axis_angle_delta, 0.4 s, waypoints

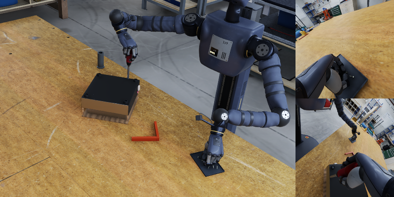R 458 -331 245, 1 -4 -100, 7 100 -4, 22, tips 15 26 124, 24 62 125, 6 63 125, -10 43 56, -22 42 51. L 589 278 -2, 19 -20 -96, -72 -69 0, 2, tips 18 -35 106, 18 -59 107, 7 -44 74, -10 -40 66, -21 -39 59. Base. Camera 1741 876 1152, -64 -53 -55, -67 74 6

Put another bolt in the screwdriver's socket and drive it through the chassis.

right position: 0.0 0.0 0.0; rotation: -0.10 0.99 0.10 0.1; gripper: 0.7; thumb: 0.3 2.3 -0.7; index: -0.2 -1.1 -0.4; middle: 0.0 -0.8 -0.3; ring: 0.0 -0.1 0.0; little: 0.1 -0.1 0.1
left position: -0.1 0.0 -0.3; rotation: -0.11 0.99 0.01 0.3; gripper: 0.0; thumb: -0.1 -0.4 0.1; index: 0.0 0.4 0.1; middle: 0.0 0.0 0.0; ring: 0.0 0.0 -0.1; little: 0.0 0.0 0.0
base: 0.0 0.0 0.0
